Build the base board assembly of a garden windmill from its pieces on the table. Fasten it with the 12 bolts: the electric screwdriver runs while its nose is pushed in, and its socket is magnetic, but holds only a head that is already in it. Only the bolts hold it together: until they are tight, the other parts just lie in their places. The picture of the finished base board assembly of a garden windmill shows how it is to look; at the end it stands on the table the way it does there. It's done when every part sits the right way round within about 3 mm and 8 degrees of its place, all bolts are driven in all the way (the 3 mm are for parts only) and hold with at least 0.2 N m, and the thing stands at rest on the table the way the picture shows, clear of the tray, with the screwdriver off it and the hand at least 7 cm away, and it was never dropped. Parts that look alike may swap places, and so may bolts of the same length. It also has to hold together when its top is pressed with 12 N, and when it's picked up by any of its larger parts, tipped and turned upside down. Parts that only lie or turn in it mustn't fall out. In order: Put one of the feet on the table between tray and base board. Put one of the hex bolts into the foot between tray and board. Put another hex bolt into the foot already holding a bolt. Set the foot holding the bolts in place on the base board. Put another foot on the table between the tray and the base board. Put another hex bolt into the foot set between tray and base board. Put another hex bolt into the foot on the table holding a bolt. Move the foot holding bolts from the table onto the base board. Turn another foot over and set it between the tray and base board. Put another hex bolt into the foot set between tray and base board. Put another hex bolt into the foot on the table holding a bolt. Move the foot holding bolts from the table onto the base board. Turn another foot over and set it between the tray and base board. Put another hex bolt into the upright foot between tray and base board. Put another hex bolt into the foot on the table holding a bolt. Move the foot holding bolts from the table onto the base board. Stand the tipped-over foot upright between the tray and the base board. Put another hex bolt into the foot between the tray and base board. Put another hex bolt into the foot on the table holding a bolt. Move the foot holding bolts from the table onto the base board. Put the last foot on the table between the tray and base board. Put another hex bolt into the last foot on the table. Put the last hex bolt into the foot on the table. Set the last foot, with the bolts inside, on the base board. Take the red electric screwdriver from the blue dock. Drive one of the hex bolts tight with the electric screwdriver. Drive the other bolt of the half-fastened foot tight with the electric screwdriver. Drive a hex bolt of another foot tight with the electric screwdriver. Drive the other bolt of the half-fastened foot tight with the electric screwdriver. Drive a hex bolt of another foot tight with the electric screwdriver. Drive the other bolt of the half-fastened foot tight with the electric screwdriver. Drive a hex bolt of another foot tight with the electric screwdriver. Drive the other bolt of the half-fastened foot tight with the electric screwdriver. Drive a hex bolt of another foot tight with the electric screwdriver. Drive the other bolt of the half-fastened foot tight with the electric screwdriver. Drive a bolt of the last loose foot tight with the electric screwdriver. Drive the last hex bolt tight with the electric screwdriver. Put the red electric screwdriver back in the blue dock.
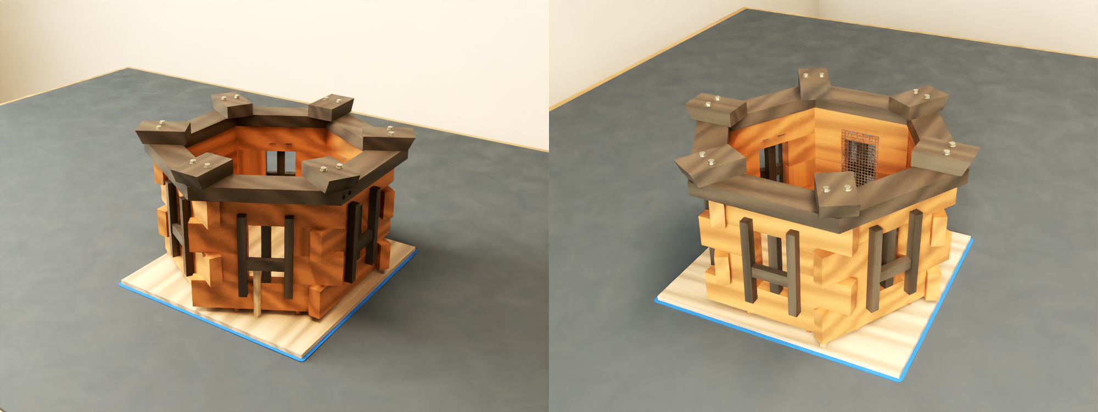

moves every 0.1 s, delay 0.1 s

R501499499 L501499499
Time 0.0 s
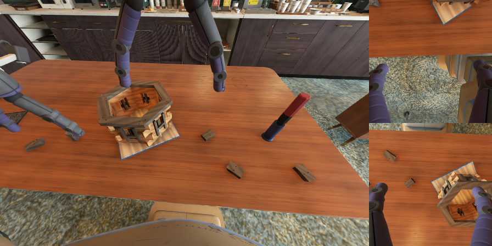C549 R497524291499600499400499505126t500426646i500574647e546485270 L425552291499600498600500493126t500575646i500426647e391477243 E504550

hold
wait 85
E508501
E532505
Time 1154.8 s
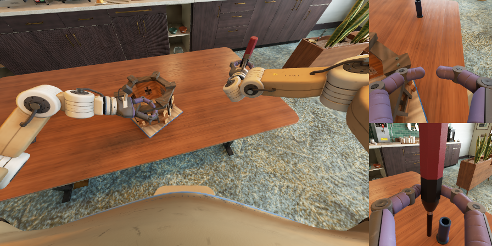C555 R573579393543506590590498457023t500480645i500520646e594541303 L473594333578552535541500409015t500516630i500485630e385576273 E500555

B532489476
B525492482
B516495489
hold
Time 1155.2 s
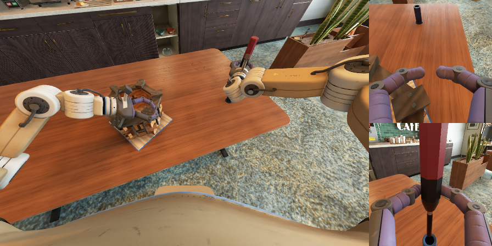C555 R572579392543507590590499457023t500480645i500520646e592541302 L473594332578552535541500409015t500516630i500485630e383576270 E500555

hold
hold
Rt500525489
hold
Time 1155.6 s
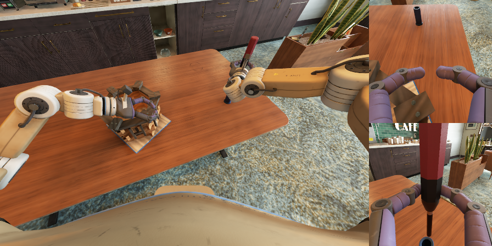C555 R573578393543506590590499457023t500480645i500520646e593541303 L473593333578552535541500409015t500516630i500485630e384576270 E500555

hold
hold
hold
hold
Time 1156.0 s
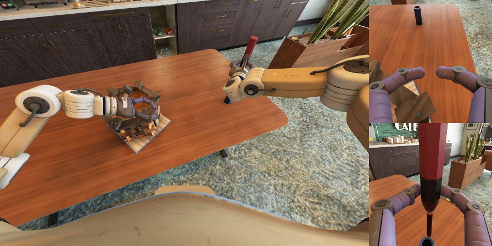C555 R573578393543506590590499457023t500480646i500519646e592541303 L473593333578552535541500409015t500516630i500485630e384576270 E500555

hold
Rt500526488
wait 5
R501498500
R502498502
R502503503
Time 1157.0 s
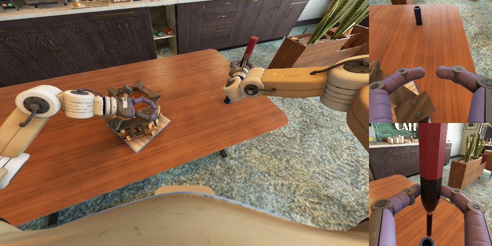C555 R573578393543506590590499457023t500480646i500519646e592541303 L473593333578552535541500409015t500516630i500485630e384576270 E500555

R501510502
R500513500
R500510499
R500505498
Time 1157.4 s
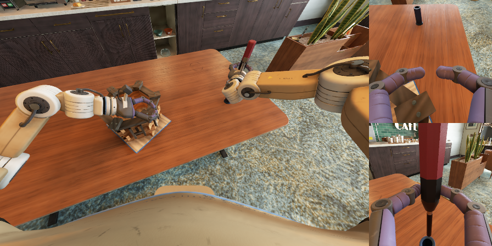C555 R573583394543506590590499457023t500480646i500519646e589543303 L473593333578552535541500409015t500516630i500485630e384576270 E500555

hold
hold
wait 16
R500499499
R500504499
